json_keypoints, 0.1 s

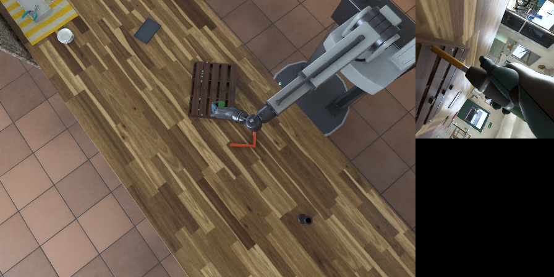R 706 -226 162, -31 -91 -28, 95 -29 -11, 0, tips 64 97 78, 21 44 87, 5 34 82, -11 34 77, -28 41 74. Base. Camera 1005 122 1434, -11 -17 -98, -79 61 -2
{"arm": {"points": [743.2, -117.6, 195.4, 696.0, -223.5, 162.9, 715.0, -229.4, 160.7], "thumb": [63.9, 97.0, 78.2], "index": [21.3, 43.6, 87.5], "middle": [4.9, 34.4, 81.7], "ring": [-11.2, 33.9, 77.3], "little": [-27.6, 41.3, 73.5]}, "base": [0.0, 0.0, 0.000]}

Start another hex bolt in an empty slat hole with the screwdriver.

{"arm": {"points": [743.1, -117.1, 194.2, 695.6, -223.2, 163.0, 714.6, -229.2, 160.8], "thumb": [64.9, 95.5, 79.4], "index": [21.3, 41.4, 81.7], "middle": [5.0, 33.7, 73.9], "ring": [-11.4, 33.7, 71.9], "little": [-27.4, 40.5, 71.6]}}
